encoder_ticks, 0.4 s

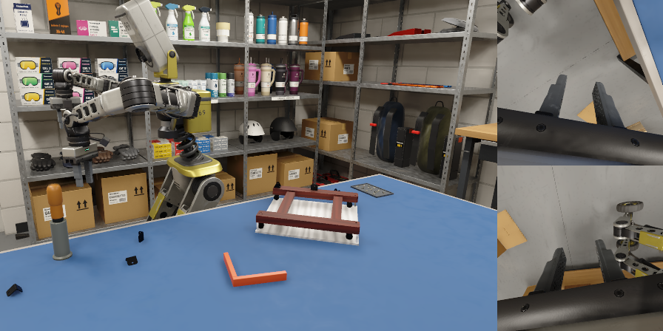R joints 98 72 -83 117 -81 102 131, 371 -309 239, 0 0 -100, -100 -8 0, 42. L joints 105 43 -115 113 95 -75 20, 397 177 126, -2 4 -100, 73 68 1, 37. Torso joints 374. Base. Camera 573 1450 507, -52 -81 -26, -84 54 1
3163,2862,1103,3374,1125,3207,3542,42,3246,2542,739,3336,3125,1196,2274,37,374,0,0,2048

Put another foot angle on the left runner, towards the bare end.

3164,2864,1104,3378,1125,3208,3544,42,3247,2542,740,3340,3126,1195,2281,37,374,67,0,2049
